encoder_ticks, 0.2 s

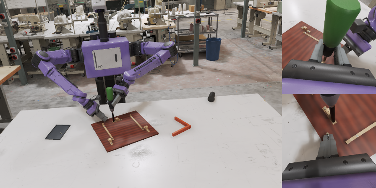R joints 111 38 39 105 -29 -24 123, 493 -81 786, 11 61 -79, 99 -17 0, 2. L joints 100 40 64 119 12 31 71, 519 -28 899, 57 -67 -48, -76 -65 -1, 31. Torso joints 677. Base. Camera 1825 -63 1562, -89 15 -43, 20 98 -7
3313,2478,2493,3242,1720,1774,3452,2,3185,2498,2775,3400,2187,2404,2854,31,677,0,0,2048

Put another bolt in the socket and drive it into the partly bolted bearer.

3306,2474,2494,3235,1721,1773,3451,0,3185,2493,2773,3397,2191,2410,2855,0,676,0,0,2048
